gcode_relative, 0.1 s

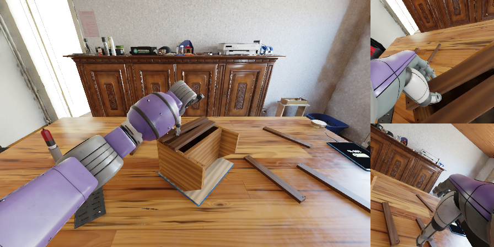R 539 -350 302, 51 13 -85, 86 0 52, 96, tips 15 -12 123, 21 106 124, 4 106 125, -13 107 122. L 702 213 215, 11 -7 -99, -55 -84 -1, 30, tips 15 -24 124, 23 -69 126, 6 -69 125, -10 -44 55. Base. Head 15 28. Camera 187 24 539, 86 23 -47, 26 -97 0

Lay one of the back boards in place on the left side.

T2 G91 G1 X0.0 Y0.0 Z0.0 A0.0 B0.0 C0.0 S15.6
